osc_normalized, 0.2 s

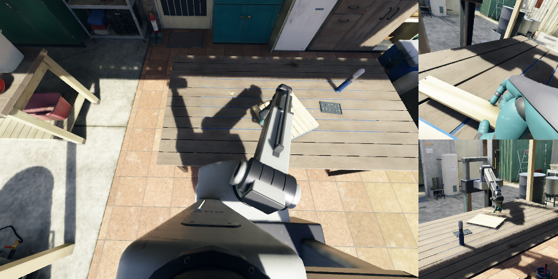R 465 -202 34, -29 -25 -92, -44 89 -10, 13, tips 17 24 104, 17 72 105, 7 33 70, -8 29 64, -17 31 57. Base. Camera 10 172 884, 36 1 -93, 3 -100 0

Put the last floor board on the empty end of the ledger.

[0.003, -0.002, 0.012, 0.000, 0.000, 0.000, 1.00, 0.000, 0.000, 0.000, 0.000, 0.000, 0.000, 0.000, 0.000, 0.000, 0.000, 0.000, 0.000, 0.000, 0.000, 0.000, 0.000, 0.000, 0.000]
